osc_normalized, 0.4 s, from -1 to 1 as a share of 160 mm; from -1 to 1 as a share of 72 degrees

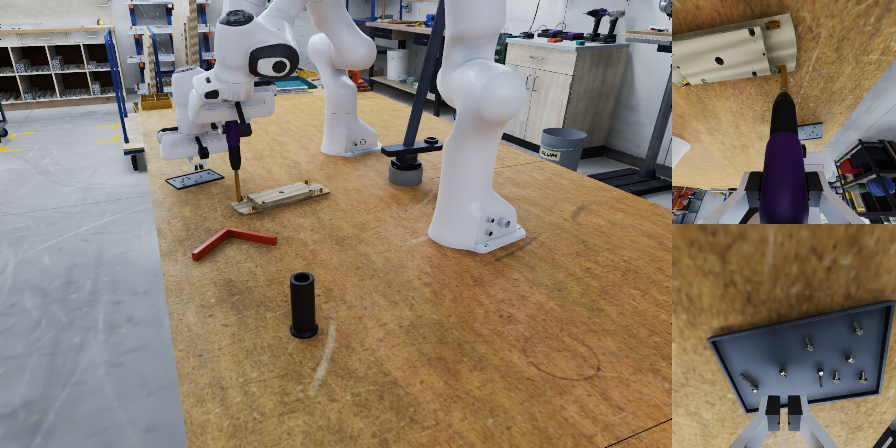R 564 -266 37, 0 0 -100, 99 11 0, 6. L 496 -2 209, 4 -43 -90, 100 8 0, 34. Camera 692 1173 509, -33 -84 -44, -93 37 0

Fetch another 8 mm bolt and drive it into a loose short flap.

[0.009, 0.002, -0.013, 0.000, 0.000, 0.059, 0.80, 0.000, -0.001, -0.006, 0.000, 0.000, 0.000, 1.00]
